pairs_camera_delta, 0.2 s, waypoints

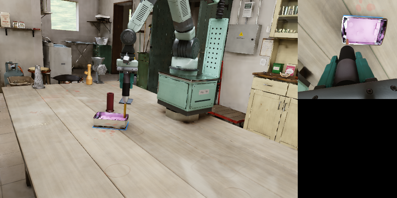R -109 -64 1063, -8 96 26, -97 -2 -23, 36. Camera 420, 8 -96 -27

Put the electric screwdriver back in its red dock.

position x=+0 y=+4 z=+1 rotation rx=+0.1 ry=+0.1 rz=-0.3 grip=-36
